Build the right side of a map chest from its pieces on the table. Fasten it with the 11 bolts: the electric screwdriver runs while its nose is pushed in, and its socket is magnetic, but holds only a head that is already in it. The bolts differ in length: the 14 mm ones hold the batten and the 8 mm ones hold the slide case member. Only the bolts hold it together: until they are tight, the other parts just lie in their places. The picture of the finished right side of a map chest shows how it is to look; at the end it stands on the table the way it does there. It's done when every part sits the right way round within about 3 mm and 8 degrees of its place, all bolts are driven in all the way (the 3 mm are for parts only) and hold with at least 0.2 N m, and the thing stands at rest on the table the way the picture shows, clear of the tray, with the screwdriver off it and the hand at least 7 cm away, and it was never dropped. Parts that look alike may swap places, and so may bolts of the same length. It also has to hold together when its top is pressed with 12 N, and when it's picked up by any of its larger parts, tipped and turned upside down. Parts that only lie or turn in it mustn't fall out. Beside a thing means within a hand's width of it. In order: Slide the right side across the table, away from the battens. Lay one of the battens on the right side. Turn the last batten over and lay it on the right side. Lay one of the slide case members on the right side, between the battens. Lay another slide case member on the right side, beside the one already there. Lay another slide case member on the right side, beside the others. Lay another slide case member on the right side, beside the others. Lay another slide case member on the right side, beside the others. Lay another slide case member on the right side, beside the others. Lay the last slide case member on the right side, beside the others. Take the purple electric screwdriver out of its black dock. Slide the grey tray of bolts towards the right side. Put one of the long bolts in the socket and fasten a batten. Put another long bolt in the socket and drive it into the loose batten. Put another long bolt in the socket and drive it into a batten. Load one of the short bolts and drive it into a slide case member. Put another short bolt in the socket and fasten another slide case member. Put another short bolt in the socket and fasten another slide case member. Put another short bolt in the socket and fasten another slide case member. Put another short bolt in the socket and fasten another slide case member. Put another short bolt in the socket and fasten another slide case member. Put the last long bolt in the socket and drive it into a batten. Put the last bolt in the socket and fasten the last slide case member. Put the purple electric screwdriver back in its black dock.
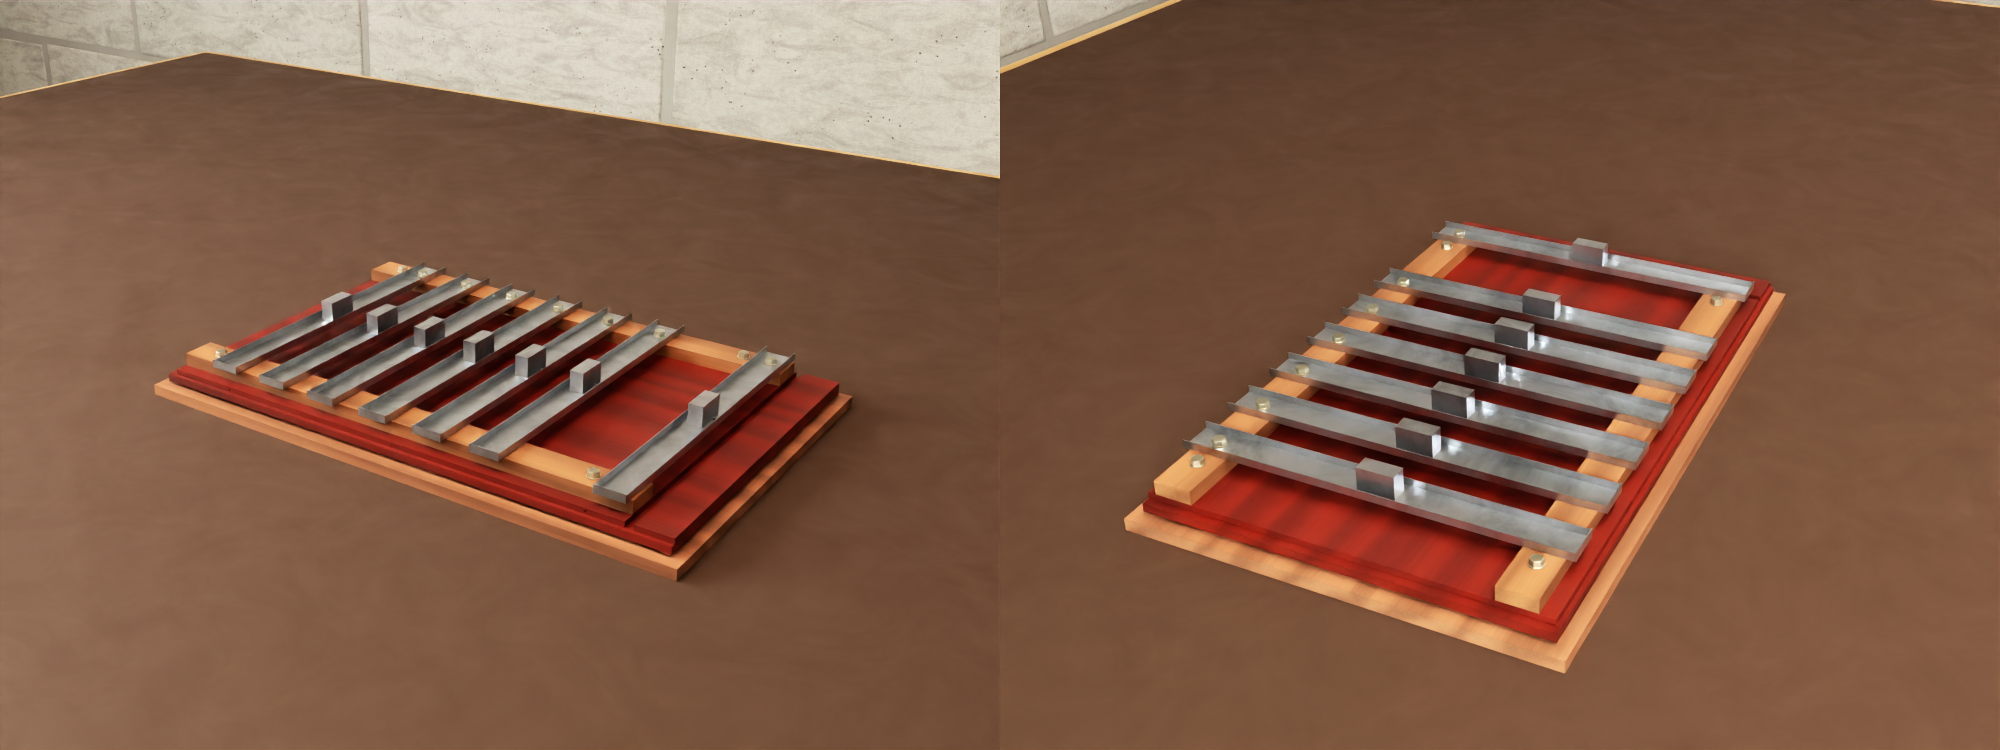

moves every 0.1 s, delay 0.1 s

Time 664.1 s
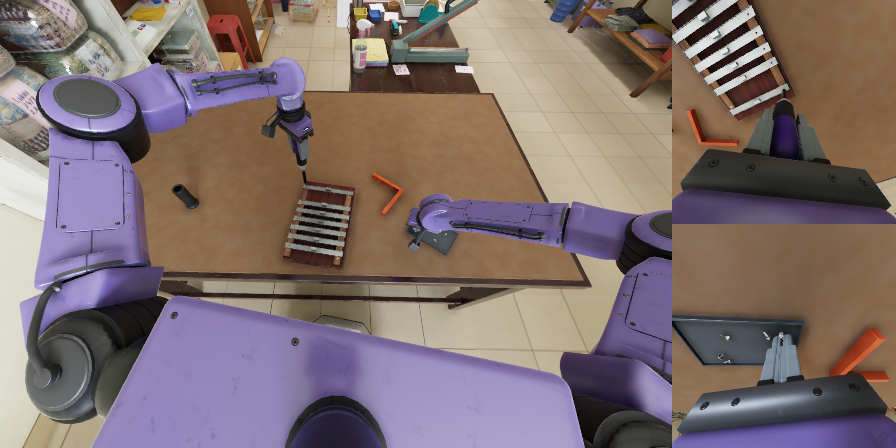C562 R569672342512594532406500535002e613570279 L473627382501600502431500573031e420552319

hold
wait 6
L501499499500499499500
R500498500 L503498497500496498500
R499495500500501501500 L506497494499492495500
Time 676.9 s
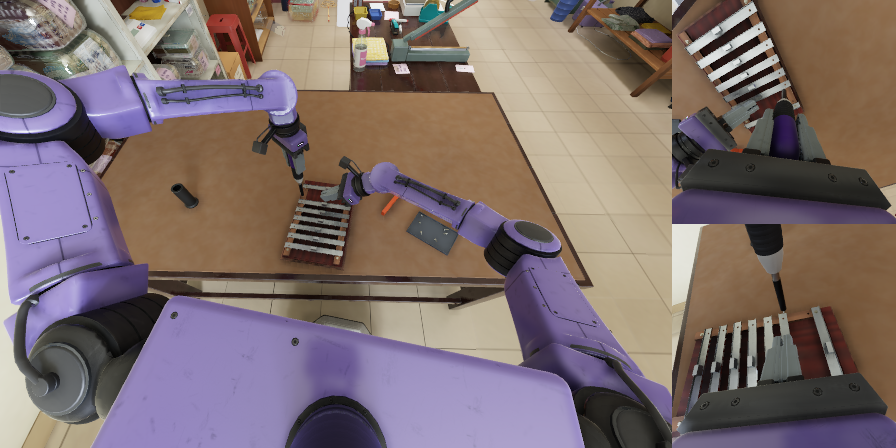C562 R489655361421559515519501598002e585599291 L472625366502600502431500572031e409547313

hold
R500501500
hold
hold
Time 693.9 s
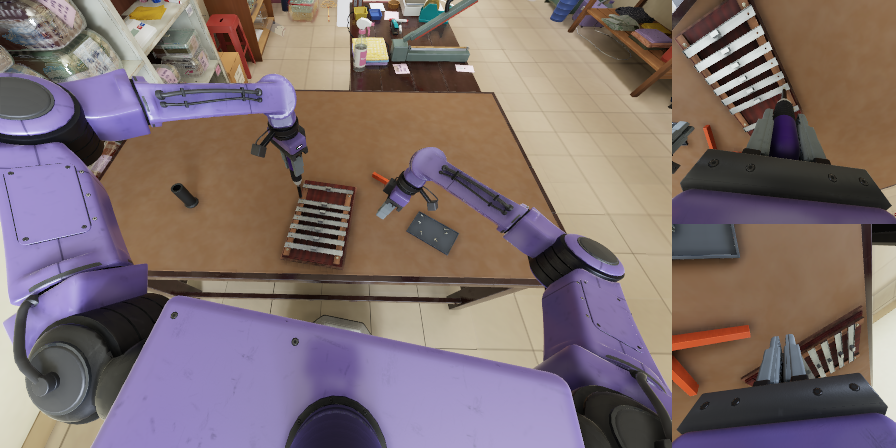C562 R537657345463592488465474410008e603595282 L471626365501600502431499572031e408548312

R531502488510450498500e505502495
R530501488508450499500
R529501489507450500500
R529501490506449501500e503502496
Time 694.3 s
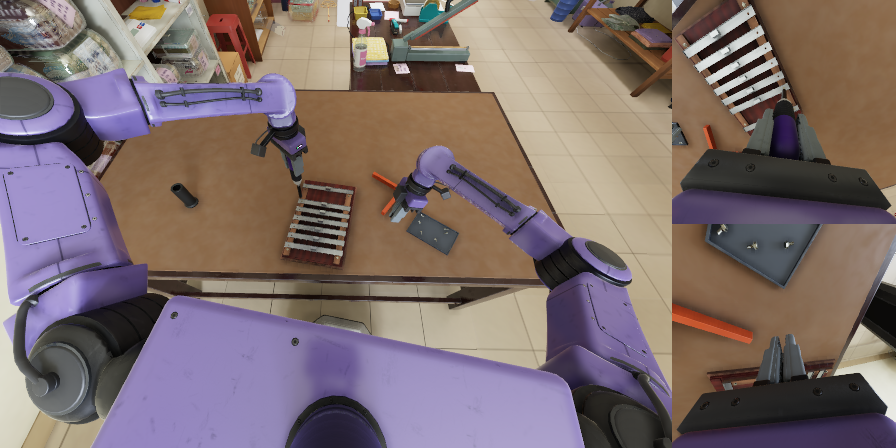C562 R547658341474595481518486403008e605596281 L471626365501600502431499572031e408548312

R531501490504449502500
R531501490503449502500
R531501489501449503500e504503496
R529501489500450504500
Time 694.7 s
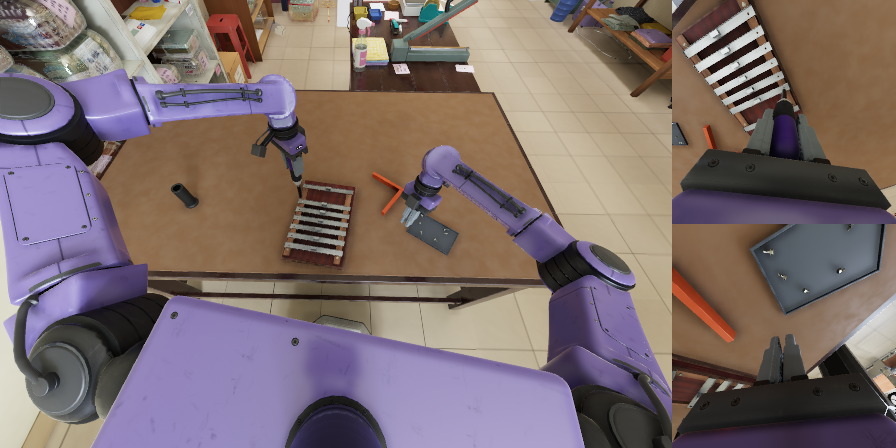C562 R557658338485596475568492428008e607596279 L471626365501600502431499572031e408548312

R528502489498450505500
R527505490498453505500e501506495
R524510491497459505500
R520514492497467504500
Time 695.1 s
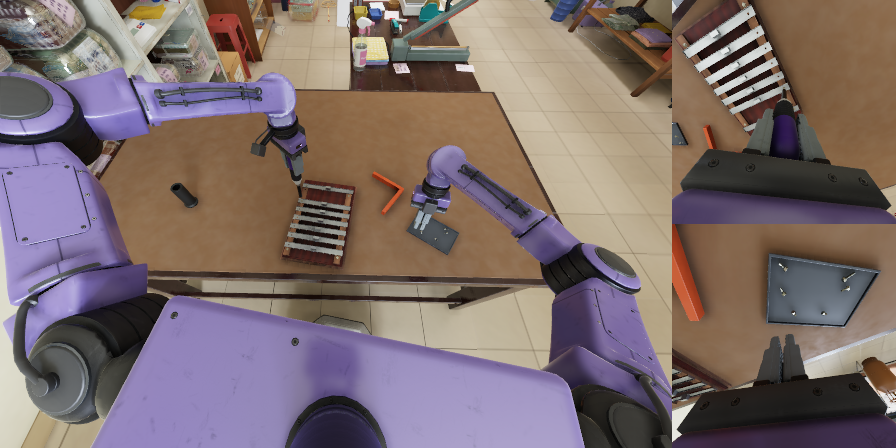C562 R566658335496595469597496475008e608596278 L471625365501600502431499572031e408547312

R515518494497477503500
R510519497498486502500
R505517498
R502512499
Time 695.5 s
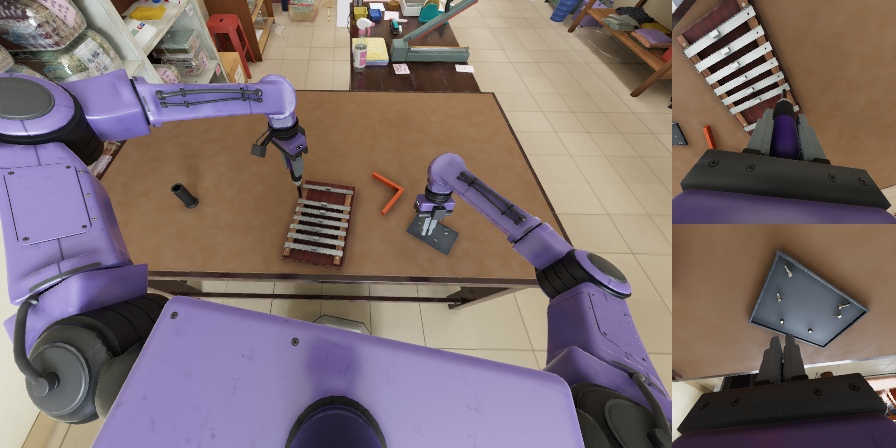C562 R572664333502594466600500506008e607600277 L471626365501600502431499572031e408548312

hold
R500503500
hold
R500500500
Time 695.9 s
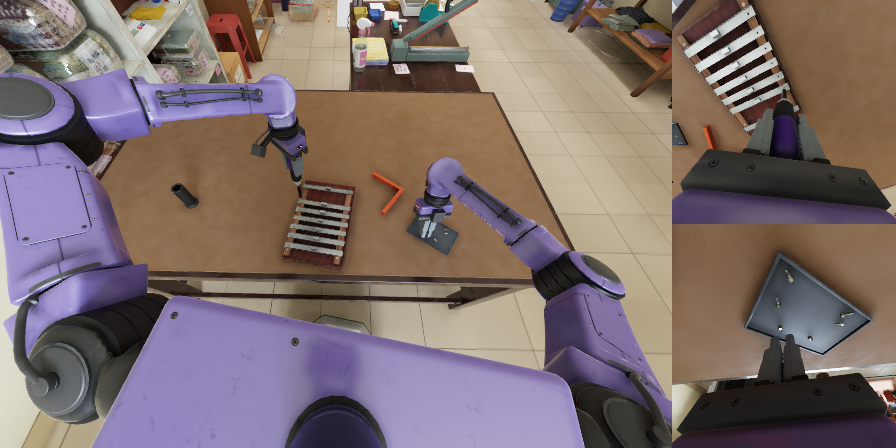C562 R572667332503594466600500508008e606601277 L471626365501600502431499572031e408548312

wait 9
R500501499
R500503499500501500500e499505498
R499506498500502500500
R499509498
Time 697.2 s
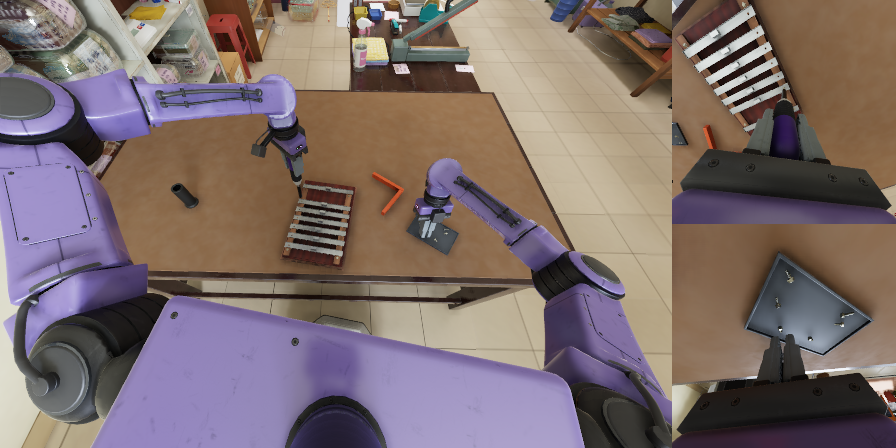C562 R572667332502594466600500508008e606601276 L471626365501600502431499572031e408548312

R499509499500502500500
R500508499
R500505500
hold
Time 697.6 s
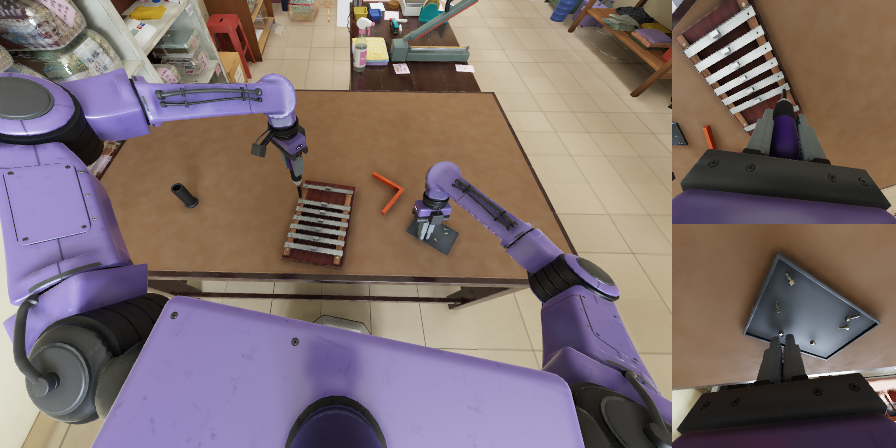C562 R572670332502594465600500506008e605603276 L471626365501600502431499572031e408548312

hold
hold
hold
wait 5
R500501500501500500492
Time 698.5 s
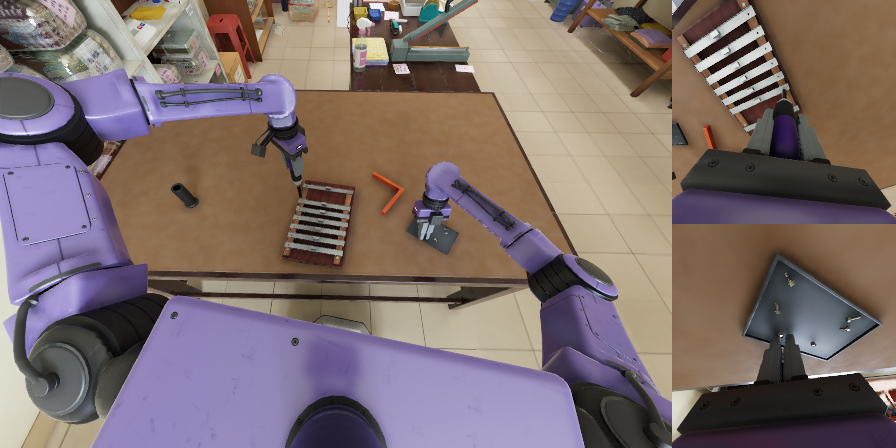C562 R572670332502594465600500505008e605603276 L471626365501600502431499572031e408548313

hold
hold
hold
hold
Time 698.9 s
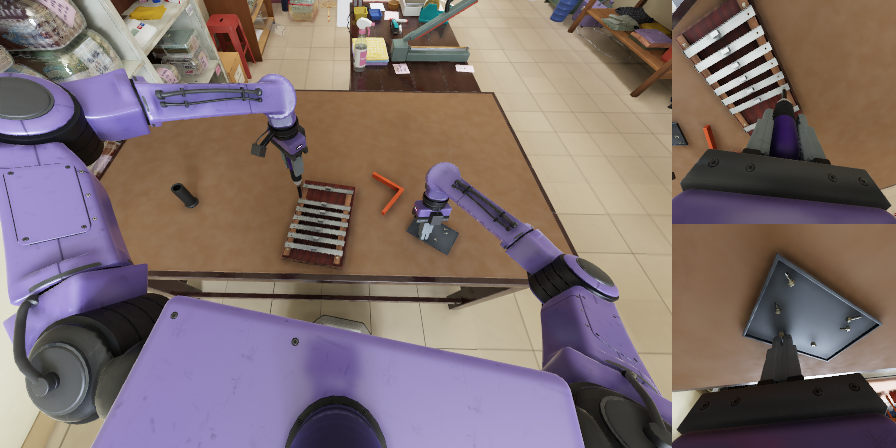C562 R572670332502594466600500505002e606603276 L471626365501600502431499572031e408548313

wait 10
R501497500
R501491500
R500479501
R499466500e508485503
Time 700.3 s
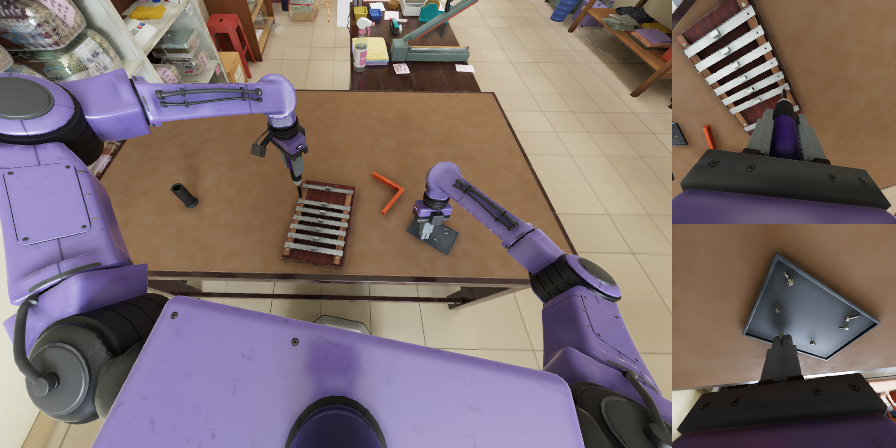C562 R572669332502594466600500505002e606603276 L471626365501600502431499572031e408548312

R499453500
R500448499
R500453500499500500500
R500466499e505483504
